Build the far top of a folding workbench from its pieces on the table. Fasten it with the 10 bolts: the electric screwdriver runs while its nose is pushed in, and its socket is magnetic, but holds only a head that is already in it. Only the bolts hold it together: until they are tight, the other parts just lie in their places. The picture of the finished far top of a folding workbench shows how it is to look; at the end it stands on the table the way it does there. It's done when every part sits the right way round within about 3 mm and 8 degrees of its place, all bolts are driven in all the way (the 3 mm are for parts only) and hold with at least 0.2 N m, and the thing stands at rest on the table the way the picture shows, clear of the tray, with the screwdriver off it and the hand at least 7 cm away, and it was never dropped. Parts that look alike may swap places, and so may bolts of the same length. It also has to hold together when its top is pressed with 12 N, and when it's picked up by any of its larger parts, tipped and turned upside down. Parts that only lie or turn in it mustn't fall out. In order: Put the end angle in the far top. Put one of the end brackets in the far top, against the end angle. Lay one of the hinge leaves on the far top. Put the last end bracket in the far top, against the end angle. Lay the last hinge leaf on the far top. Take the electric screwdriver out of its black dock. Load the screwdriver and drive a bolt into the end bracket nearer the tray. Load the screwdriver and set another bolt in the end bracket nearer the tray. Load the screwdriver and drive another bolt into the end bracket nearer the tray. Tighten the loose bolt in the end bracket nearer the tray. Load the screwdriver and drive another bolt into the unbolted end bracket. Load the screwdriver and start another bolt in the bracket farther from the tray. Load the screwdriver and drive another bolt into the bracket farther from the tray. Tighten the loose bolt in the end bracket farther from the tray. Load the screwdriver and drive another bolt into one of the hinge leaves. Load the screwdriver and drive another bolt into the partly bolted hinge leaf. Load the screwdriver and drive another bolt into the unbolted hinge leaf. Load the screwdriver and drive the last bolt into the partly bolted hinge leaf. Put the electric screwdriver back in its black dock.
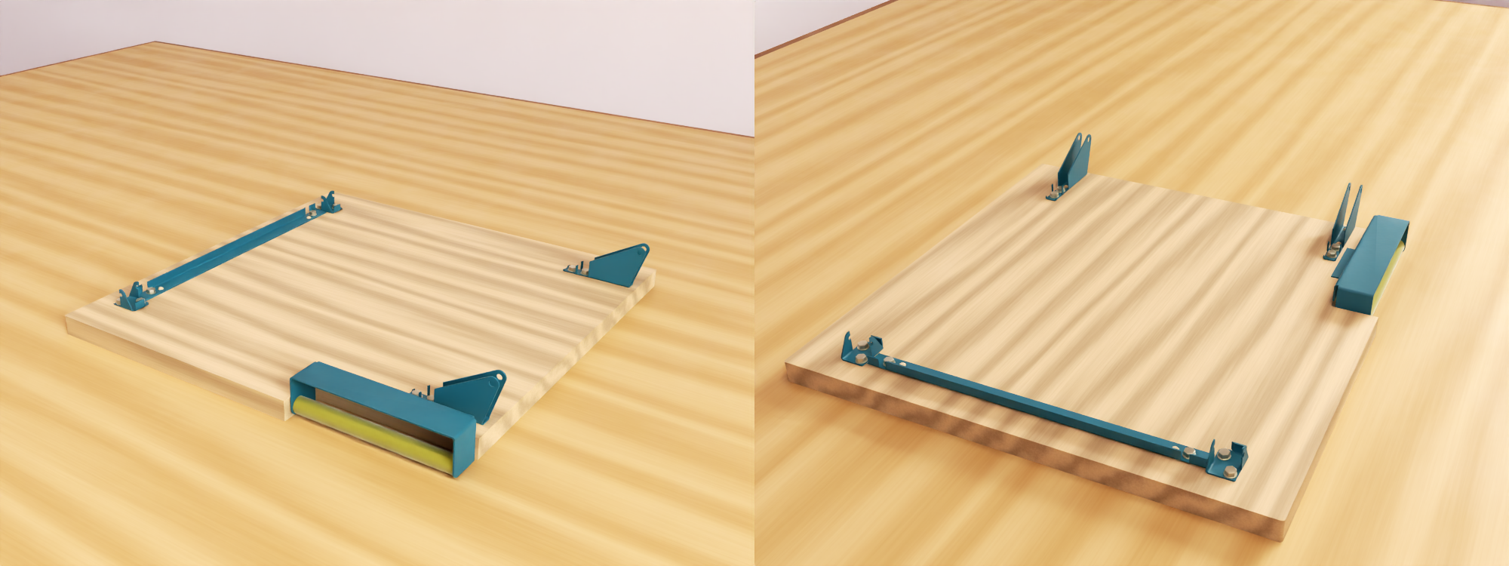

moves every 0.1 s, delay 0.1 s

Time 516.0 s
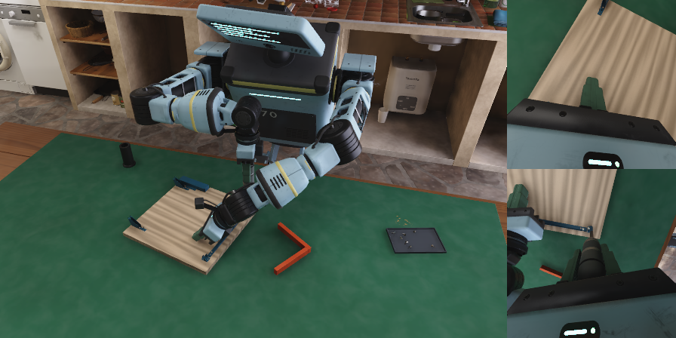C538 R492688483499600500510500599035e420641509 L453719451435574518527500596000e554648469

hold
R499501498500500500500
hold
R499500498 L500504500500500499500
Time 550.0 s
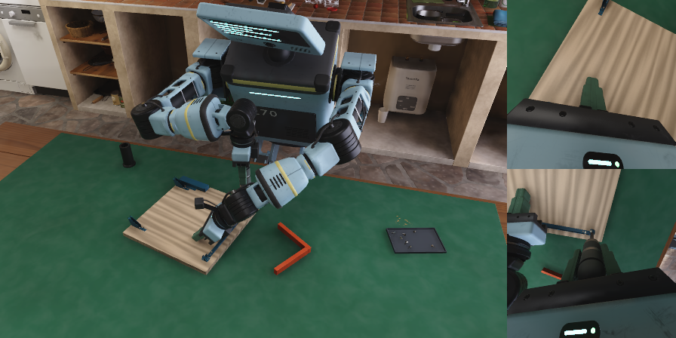C538 R489689482500600500510500600035e419653509 L453719451435574518527500596000e553648469

hold
hold
hold
hold
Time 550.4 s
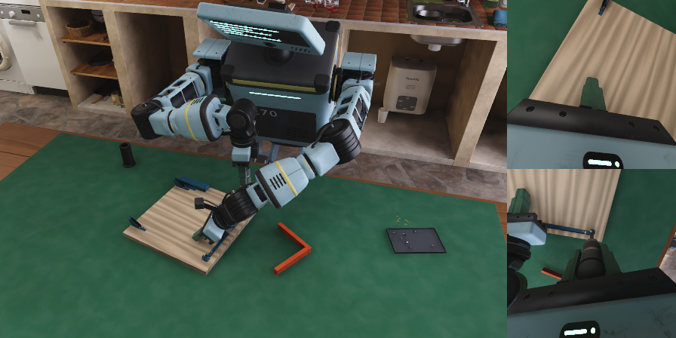C538 R489689482500600500510500600035e419653509 L453719451435574518527500596000e553648469

hold
hold
hold
hold
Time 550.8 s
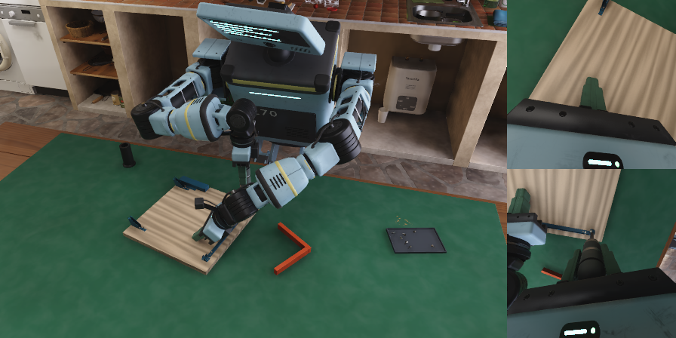C538 R489689482500600500510500600035e419653509 L453719451435574518527500596000e553648469

hold
hold
hold
hold
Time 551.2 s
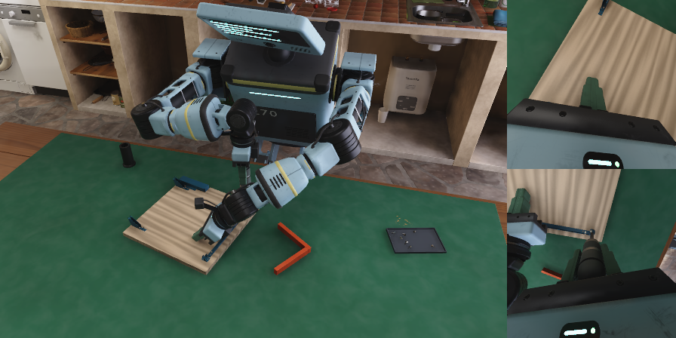C538 R489689482500600500510500600035e419653509 L453719451435574518527500596000e553648469

hold
hold
hold
hold
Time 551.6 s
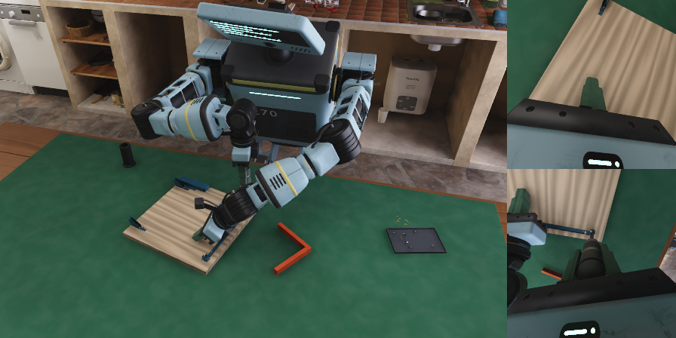C538 R489689482500600500510500600035e419653509 L453719451435574518527500596000e553648469

hold
hold
hold
hold
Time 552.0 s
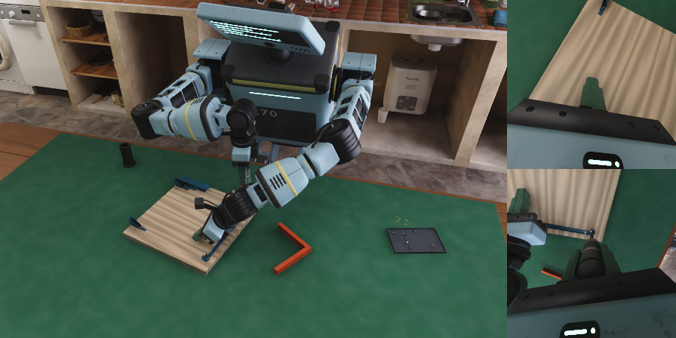C538 R489689482500600500510500600035e419653509 L453719451435574518527500596000e553648469

hold
hold
hold
hold
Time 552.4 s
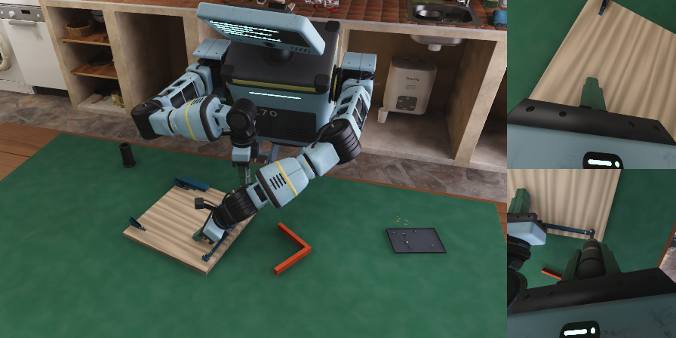C538 R489689482500600500510500600035e419653509 L453719451435574518527500596000e553648469

hold
hold
hold
hold
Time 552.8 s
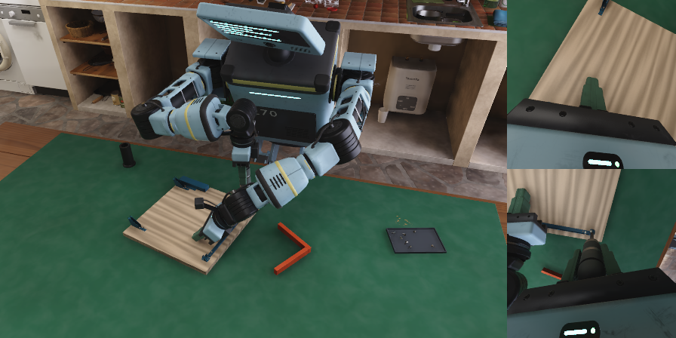C538 R489689482500600500510500600035e419653509 L453719451435574518527500596000e553648469

hold
hold
hold
hold
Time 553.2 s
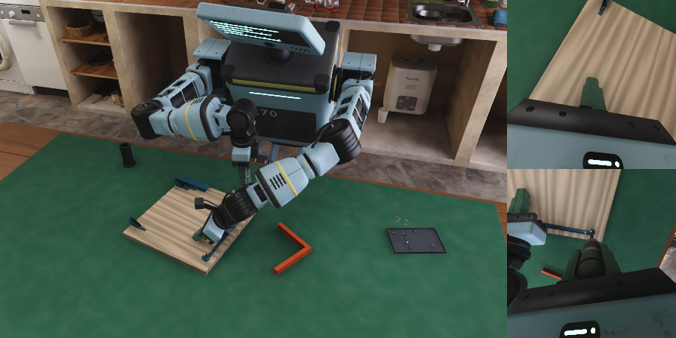C538 R489689482500600500510500600035e419653509 L453719451435574518527500596000e553648469

hold
hold
hold
hold
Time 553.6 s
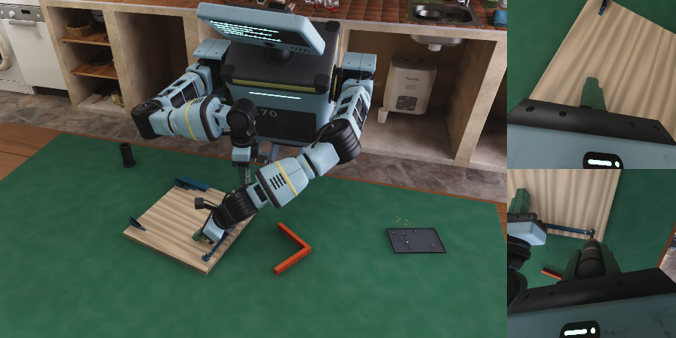C538 R489689482500600500510500600035e419653509 L453719451435574518527500596000e553648469

hold
hold
hold
hold
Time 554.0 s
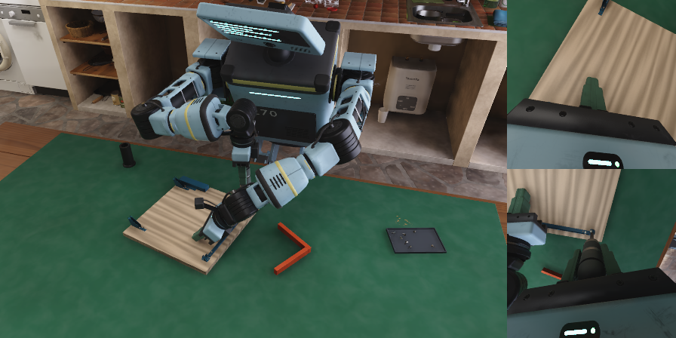C538 R489689482500600500510500600035e419653509 L453719451435574518527500596000e553648469

hold
hold
hold
hold
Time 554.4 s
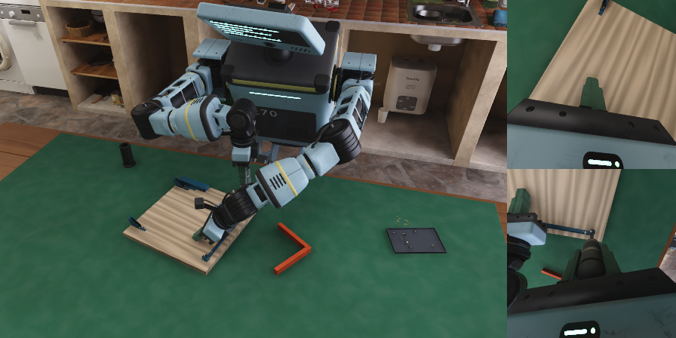C538 R489689482500600500510500600035e419653509 L453719451435574518527500596000e553648469

hold
hold
hold
hold
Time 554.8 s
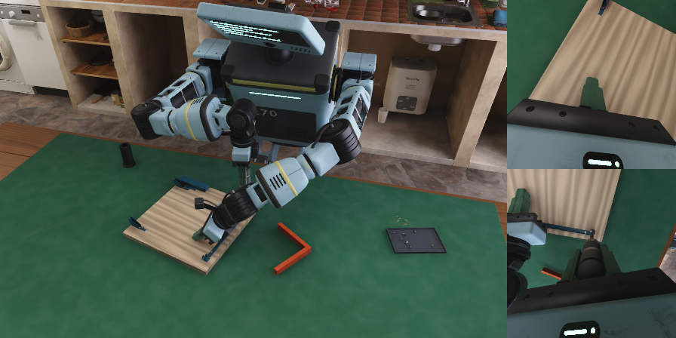C538 R489689482500600500510500600035e419653509 L453719451435574518527500596000e553648469

hold
hold
hold
hold
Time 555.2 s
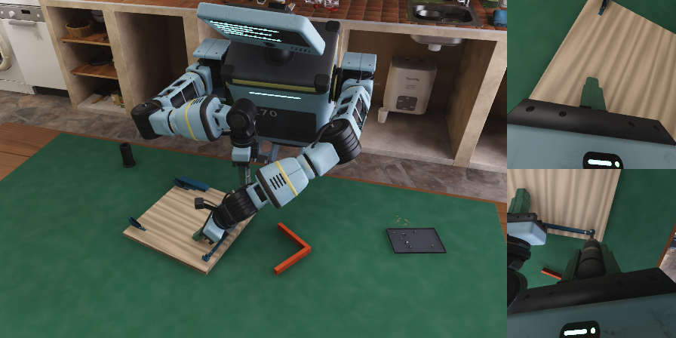C538 R489689482500600500510500600035e419653509 L453719451435574518527500596000e553648469

hold
hold
hold
hold
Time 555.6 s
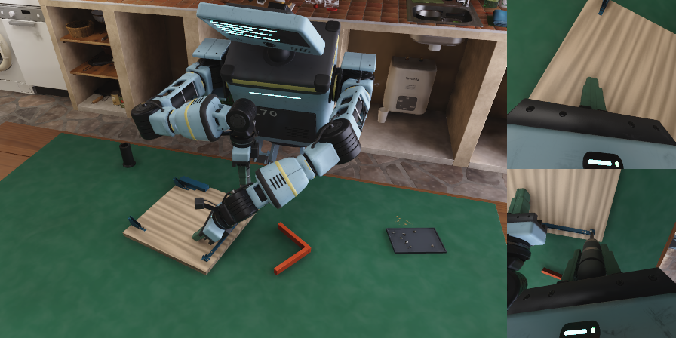C538 R489689482500600500510500600035e419653509 L453719451435574518527500596000e553648469

R499500499
R499498499e499492500
R499495499e499485500
R499489499e498479500
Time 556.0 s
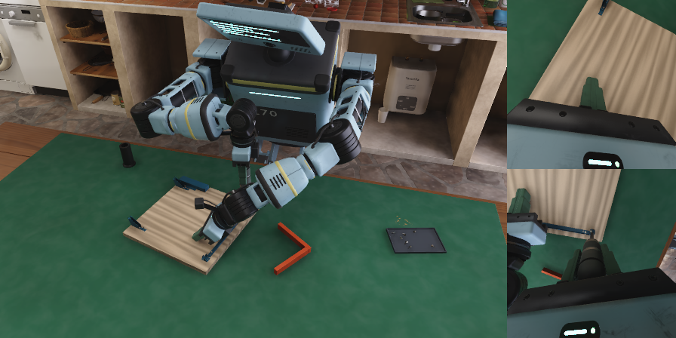C538 R489689482500600500510500600035e419652509 L453719451435574518527500596000e553648469

R499485499e498477501
R500485499e499480501
R500487499
R500492500
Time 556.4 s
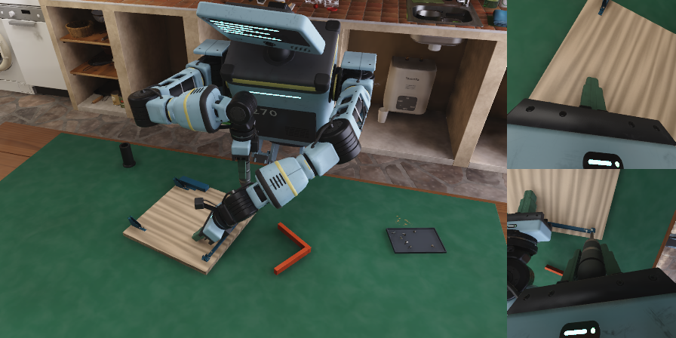C538 R489683482499600500510500599035e419643510 L453719451435574518527500596000e553648469

R500494500
hold
hold
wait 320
Re500496501
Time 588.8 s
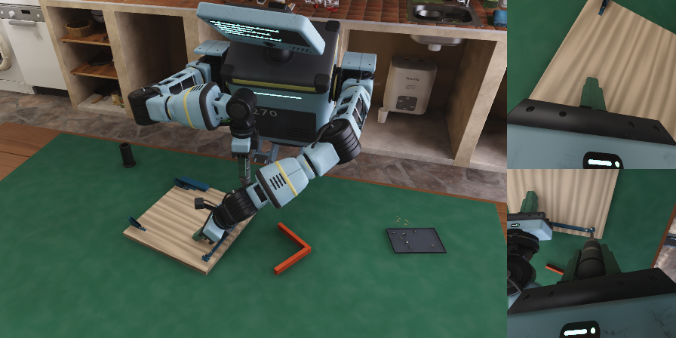C538 R489681482499600500510500600035e419642509 L453719451435574518527500596000e553648469

R499500500500500501500
R499500500500500502500e501490500
R499502500501500502500e501489500
R499499499500500502500
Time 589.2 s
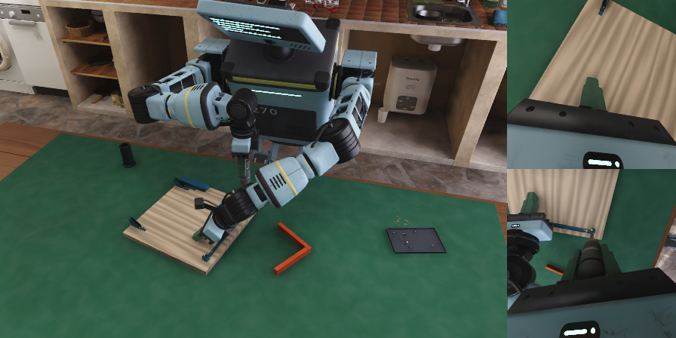C538 R489682482498600500510500600035e419639510 L453719451435574518527500596000e553648470

Re501493500
hold
hold
hold
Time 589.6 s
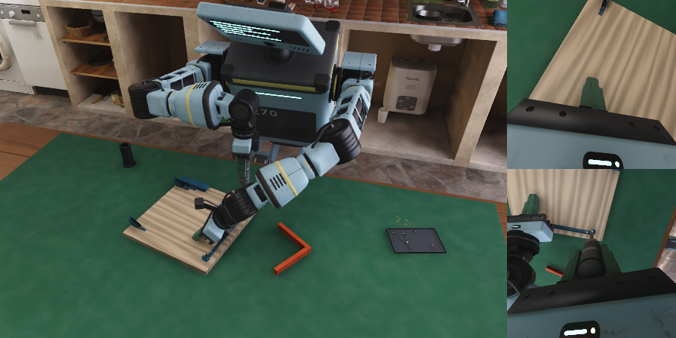C538 R489682482496600500510500600035e419637510 L453719451435574518527500596000e553648469

hold
hold
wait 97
R499501500
R499503500
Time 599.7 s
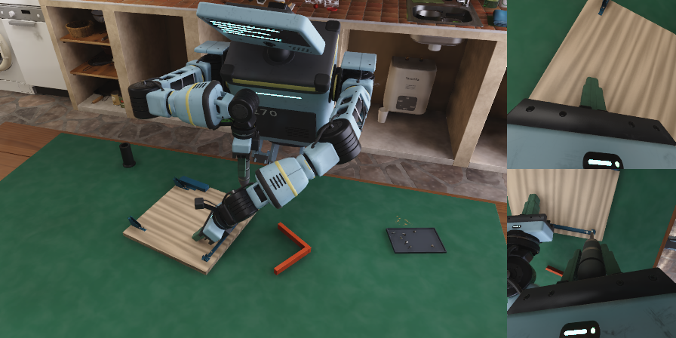C538 R488682482496600500510500600035e419636510 L453719451435574518527500596000e553648469

R499505500
R500506500
R500508500
R500509500
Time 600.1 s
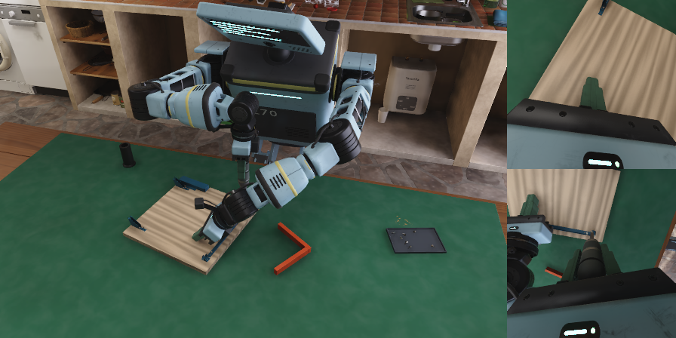C538 R488684482496600500510500599035e419638510 L453719451435574518527500596000e553648469

R500507499
R500505499
R500503499
R500502500
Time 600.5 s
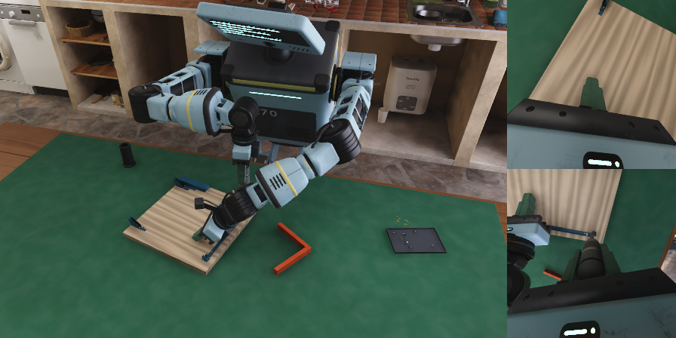C538 R488688482496600500510500599035e419640510 L453719451435574518527500596000e553648469

hold
hold
hold
hold
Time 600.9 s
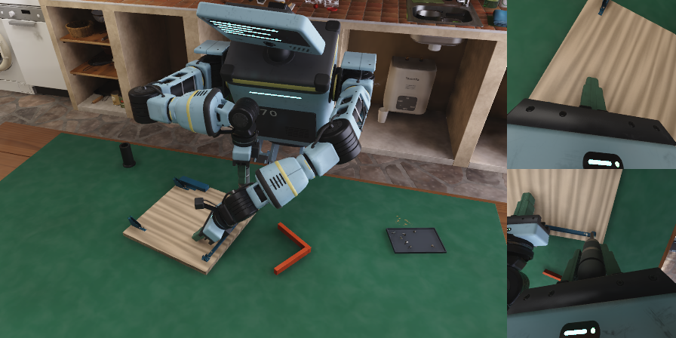C538 R488688482496600500510500600035e419640510 L453719451435574518527500596000e553648469

hold
hold
hold
hold
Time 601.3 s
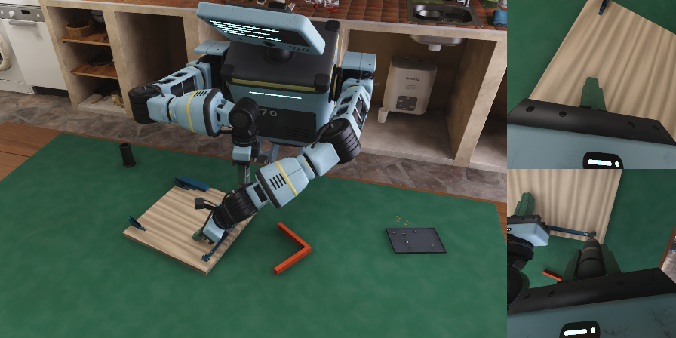C538 R488688482496600500510500600035e419640510 L453719451435574518527500596000e553648469

hold
hold
R500500500
hold
hold
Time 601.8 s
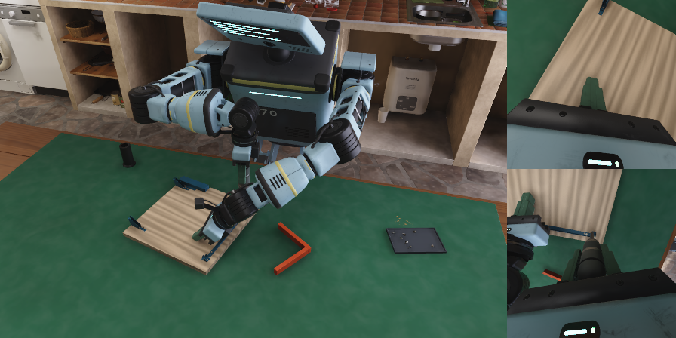C538 R488688482496600500510500600035e419640510 L453719451435574518527500596000e553648469

R500500500
hold
hold
hold
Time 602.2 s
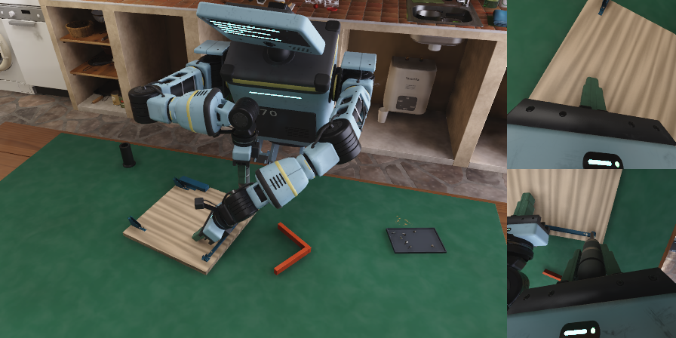C538 R488688482496600500510500600035e419640510 L453719451435574518527500596000e553648469

hold
hold
hold
Re501512499
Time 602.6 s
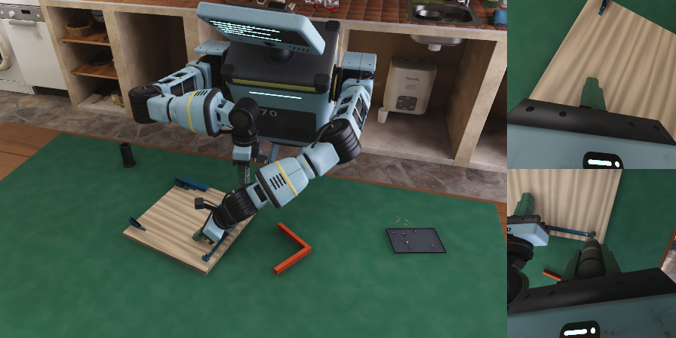C538 R488688482496600500510500600035e419640510 L453719451435574518527500596000e553648469

hold
hold
hold
hold
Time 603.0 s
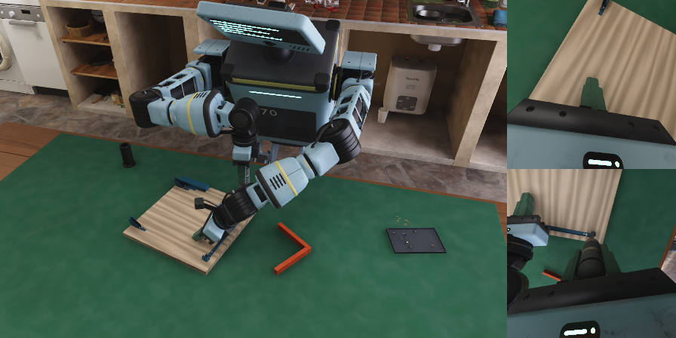C538 R488688482496600500510500600035e419643509 L453719451435574518527500596000e553648469

hold
hold
hold
hold
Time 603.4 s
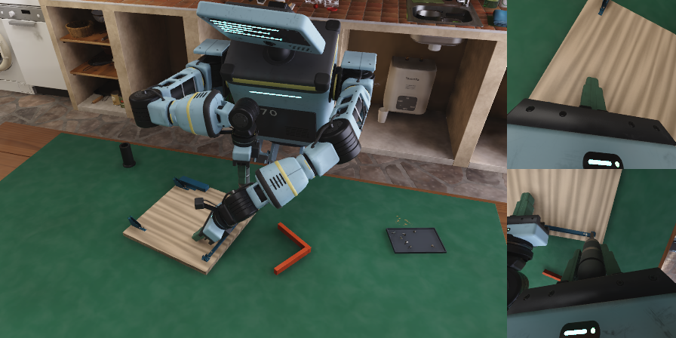C538 R488688482496600500510500600035e419643509 L453719451435574518527500596000e553648469

hold
hold
hold
hold
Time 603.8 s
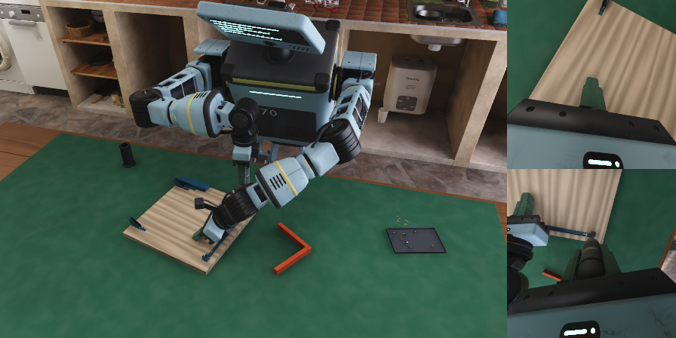C538 R488688482496600500510500600035e419643509 L453719451435574518527500596000e553648469

hold
hold
hold
hold
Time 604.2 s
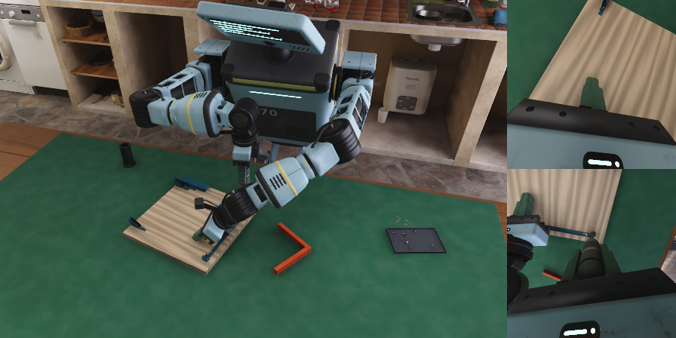C538 R488688482496600500510500600035e419643509 L453719451435574518527500596000e553648469

hold
hold
hold
hold
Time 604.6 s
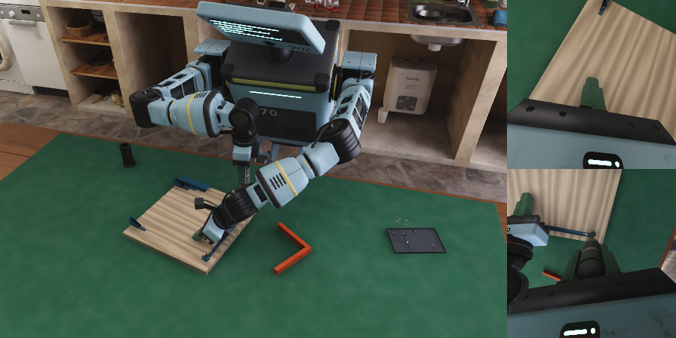C538 R488688482496600500510500600035e419643509 L453719451435574518527500596000e553648469

hold
hold
hold
hold
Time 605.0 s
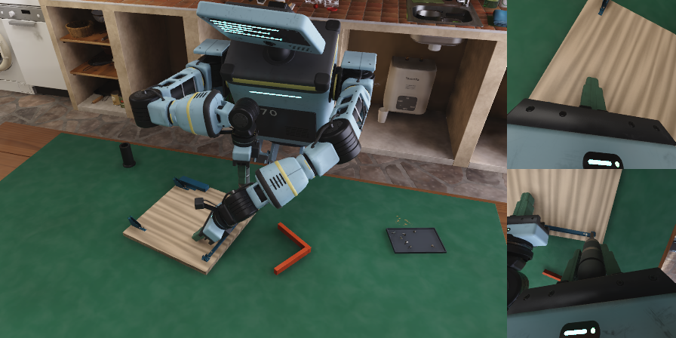C538 R488688482496600500510500600035e419643509 L453719451435574518527500596000e553648469

hold
hold
hold
hold
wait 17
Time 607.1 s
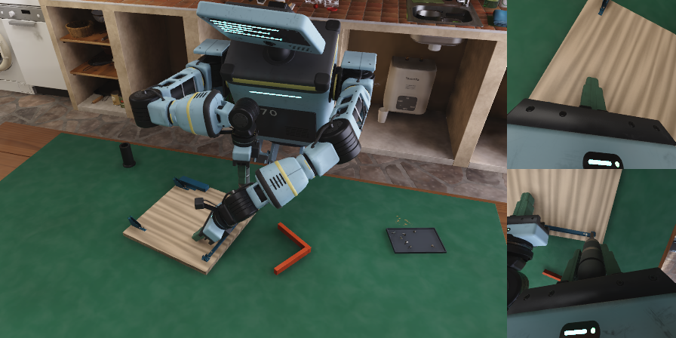C538 R488688482496600500510500600035e419643509 L453719451435574518527500596000e553648469

R500501499
R500502499
R500503500
R499503500
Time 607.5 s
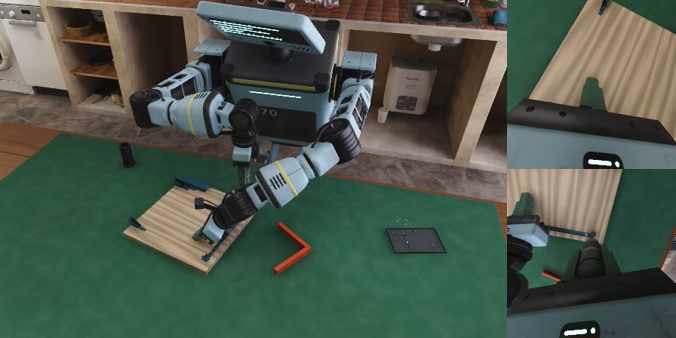C538 R488689482496600500510500600035e419643509 L453719451435574518527500596000e553648469

hold
R499503499
R500504499
hold
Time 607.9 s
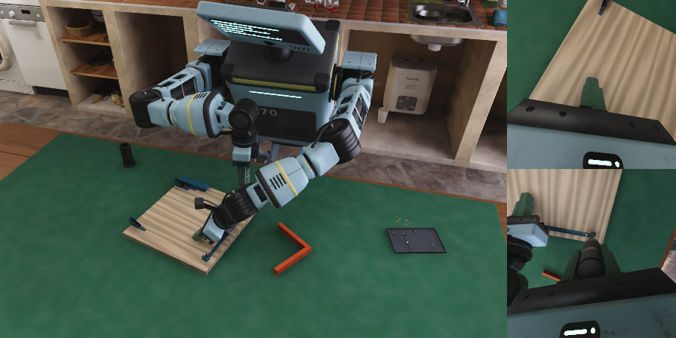C538 R488689482496600500510500600035e419644509 L453719451435574518527500596000e553648469

hold
R499504499
hold
hold
